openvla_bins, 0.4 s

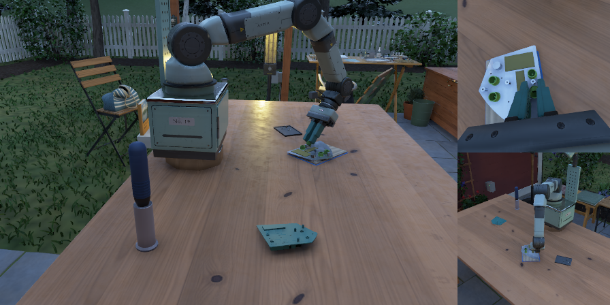R 292 -49 1292, -49 87 -7, -63 -30 72, 16. Camera 1241, 0 -93 -38

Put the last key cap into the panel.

127 129 127 152 139 102 21
